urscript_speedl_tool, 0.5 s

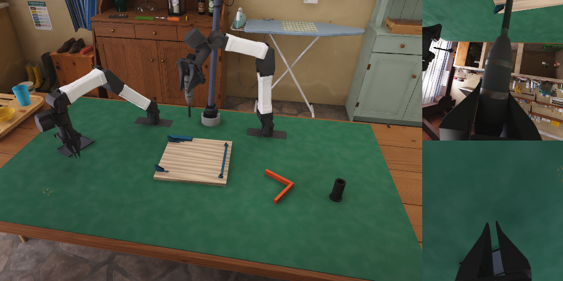R -572 845 1079, 4 100 -5, -74 0 -67, 12. L -105 590 1190, -50 50 -71, 82 0 -58, 35. Camera 916, 0 58 82, 100 0 0

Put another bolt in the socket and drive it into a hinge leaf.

speedl(in_tool([-0.211, 0.027, -0.010, -0.02, -0.07, 0.42]), a=5) # right
rq_move(212) # right
speedl(in_tool([0.000, 0.000, 0.000, 0.00, 0.00, 0.00]), a=5) # left
rq_move(171) # left
